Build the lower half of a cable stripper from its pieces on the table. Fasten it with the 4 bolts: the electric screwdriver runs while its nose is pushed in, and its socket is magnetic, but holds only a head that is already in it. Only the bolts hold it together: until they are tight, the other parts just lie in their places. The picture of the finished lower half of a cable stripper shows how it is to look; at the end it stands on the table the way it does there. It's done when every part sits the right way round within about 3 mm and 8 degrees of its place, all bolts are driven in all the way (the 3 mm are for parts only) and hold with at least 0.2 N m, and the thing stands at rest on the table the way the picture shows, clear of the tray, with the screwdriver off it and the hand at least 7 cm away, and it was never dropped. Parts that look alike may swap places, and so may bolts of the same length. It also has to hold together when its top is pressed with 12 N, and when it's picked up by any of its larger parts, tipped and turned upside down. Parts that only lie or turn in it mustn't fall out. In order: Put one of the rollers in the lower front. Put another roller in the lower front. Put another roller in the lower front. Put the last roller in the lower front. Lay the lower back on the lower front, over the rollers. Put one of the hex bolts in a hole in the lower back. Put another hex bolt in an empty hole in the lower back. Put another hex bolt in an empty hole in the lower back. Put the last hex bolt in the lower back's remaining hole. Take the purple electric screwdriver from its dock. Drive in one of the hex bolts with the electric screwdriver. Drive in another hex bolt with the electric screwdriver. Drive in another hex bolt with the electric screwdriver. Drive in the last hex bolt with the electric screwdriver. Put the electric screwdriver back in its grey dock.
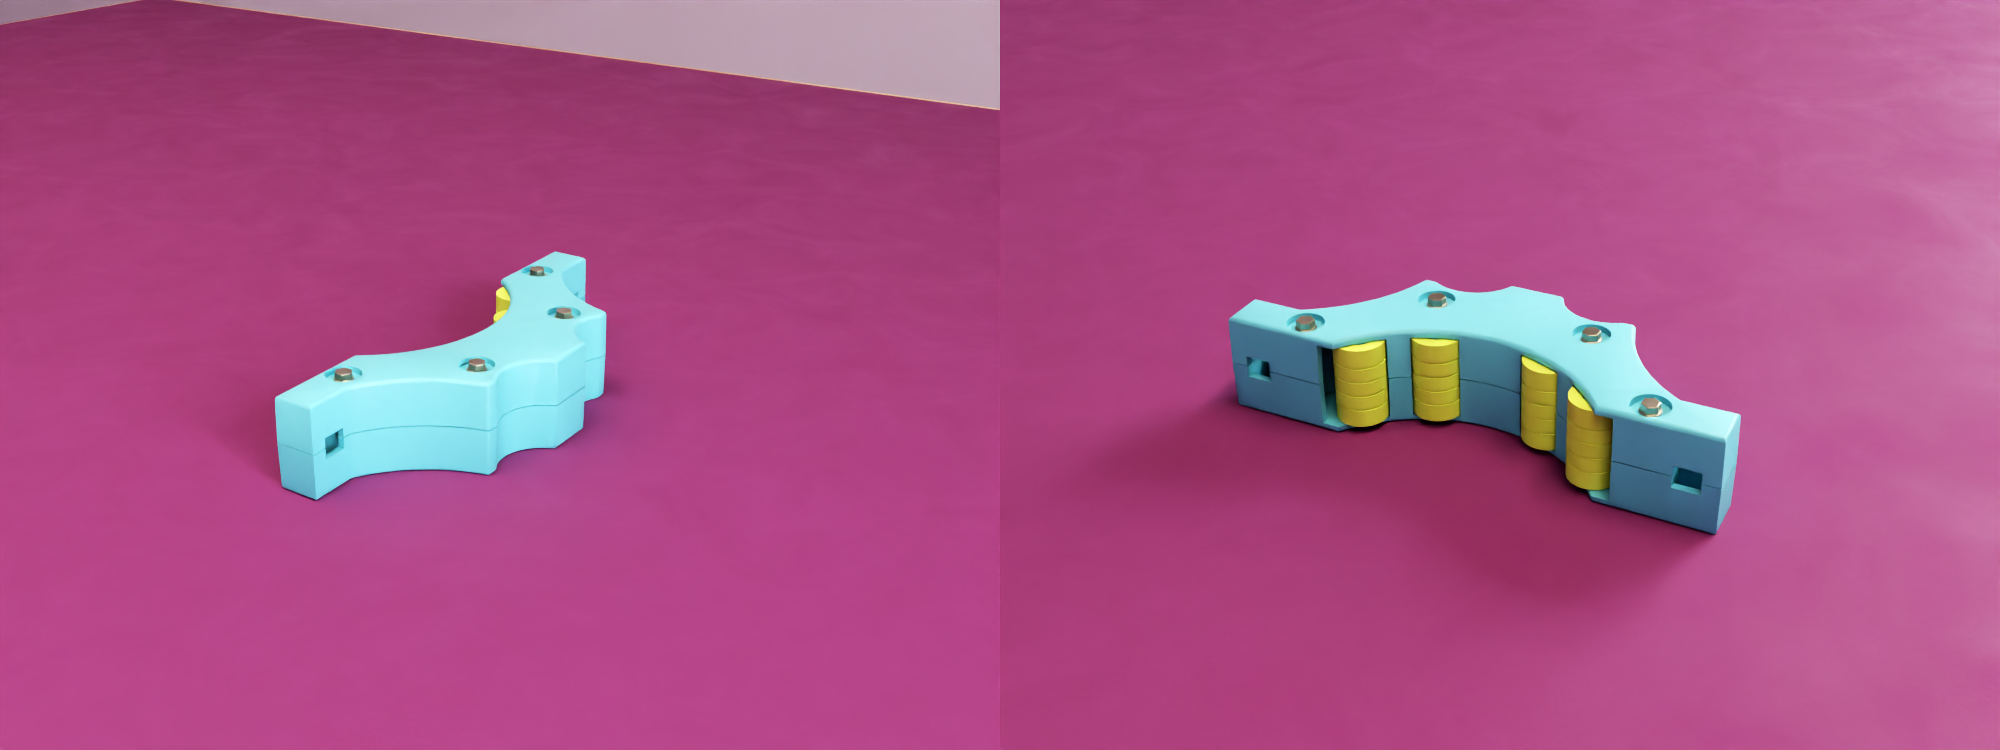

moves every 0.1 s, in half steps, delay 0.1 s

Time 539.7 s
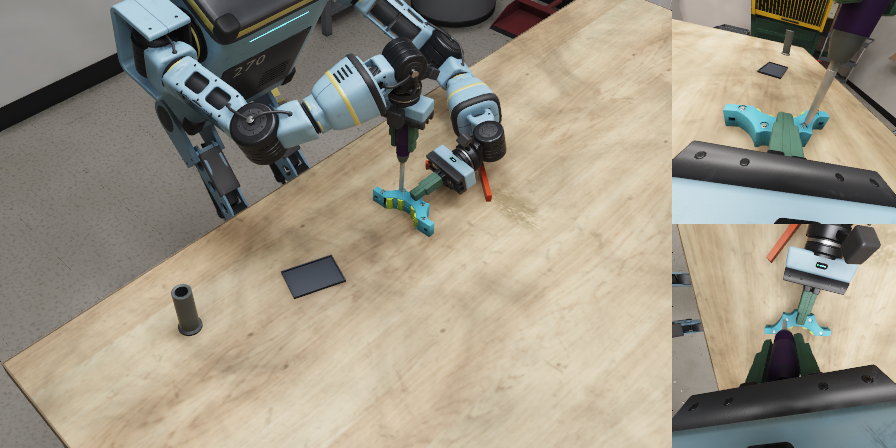C545 R526773581502600508585502448029e455743557 L531802574418524448446501584000e554779675

hold
R500510489
R499514490
R497514491
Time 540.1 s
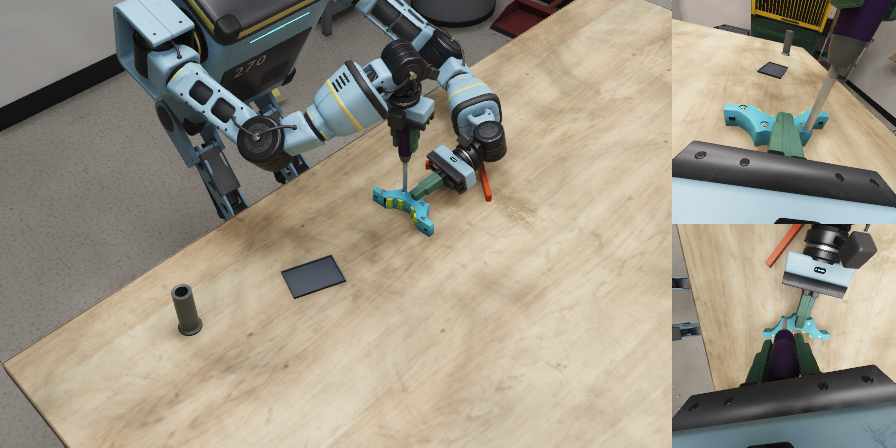C545 R527773581505600508585500448029e457753561 L531802574418524448446501584000e554780675

R497514494
R497514494
R497514494
R496514496
